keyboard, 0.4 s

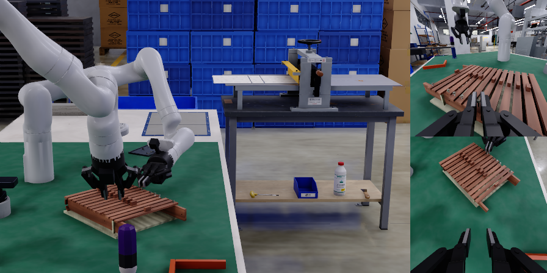R -223 497 1439, -1 86 50, 100 0 2, 28. L -181 595 1814, -31 17 -93, -95 3 32, 6. Camera 669, 0 24 97, 100 0 0

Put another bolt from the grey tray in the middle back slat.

L> a1 x6
